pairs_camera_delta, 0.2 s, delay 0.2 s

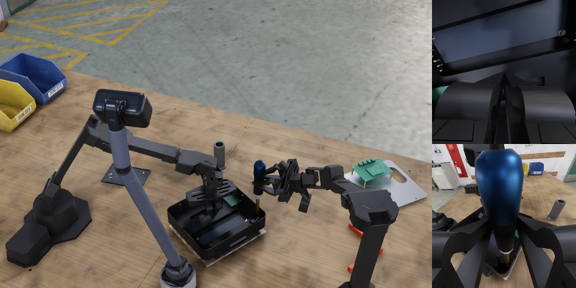R 122 106 1581, -89 6 46, 33 -60 73, 29. L -12 220 1696, 2 77 63, -94 23 -26, 0. Camera 1282, -2 -78 -63

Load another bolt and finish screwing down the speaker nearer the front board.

R: position x=-1 y=-29 z=-19 rotation rx=-1.8 ry=-0.3 rz=-0.6 grip=-5 | L: position x=+0 y=-19 z=-16 rotation rx=-0.1 ry=-0.3 rz=+0.2
